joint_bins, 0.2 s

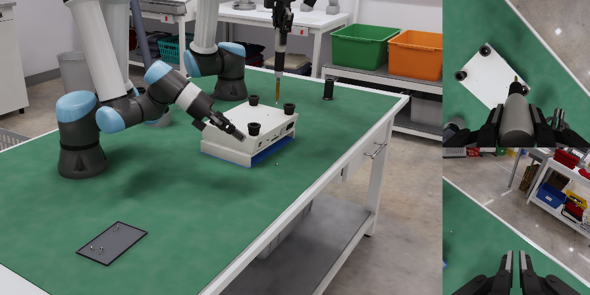R joints -6 7 152 214 70 -37, 515 -245 168, 79 27 -55, 50 -80 33, 8. L joints 31 16 65 81 90 76, 510 -6 396, 0 -1 -100, 71 -70 1, 34. Camera 1165 -1284 704, -51 75 -43, 83 56 1

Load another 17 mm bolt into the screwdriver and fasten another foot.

106 115 119 78 120 80 27 115 110 155 136 128 116 74
